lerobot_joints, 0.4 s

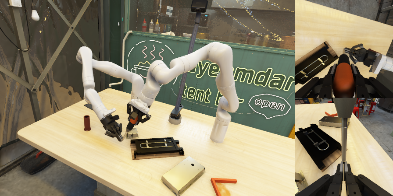R joints -50 65 -55 113 -10 24 105, 495 -197 847, 13 79 -60, 99 -17 0, 2. L joints 28 39 -9 65 -18 67 -34, 514 -98 1015, -8 -40 -91, 11 -91 39, 35. Camera 1173 251 1484, -83 -36 -42, -43 90 8
{"right_j1.pos": -50.5, "right_j2.pos": 64.9, "right_j3.pos": -55.5, "right_j4.pos": 113.0, "right_j5.pos": -10.5, "right_j6.pos": 24.2, "right_j7.pos": 105.4, "right_grip.pos": 2, "left_j1.pos": 28.1, "left_j2.pos": 39.3, "left_j3.pos": -8.6, "left_j4.pos": 65.1, "left_j5.pos": -18.0, "left_j6.pos": 67.4, "left_j7.pos": -33.8, "left_grip.pos": 41}

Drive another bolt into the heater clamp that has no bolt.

{"right_j1.pos": -50.6, "right_j2.pos": 65.0, "right_j3.pos": -55.6, "right_j4.pos": 113.0, "right_j5.pos": -10.5, "right_j6.pos": 24.3, "right_j7.pos": 105.5, "right_grip.pos": 0, "left_j1.pos": 30.9, "left_j2.pos": 39.0, "left_j3.pos": -2.9, "left_j4.pos": 65.2, "left_j5.pos": -22.0, "left_j6.pos": 68.3, "left_j7.pos": -57.1, "left_grip.pos": 30}
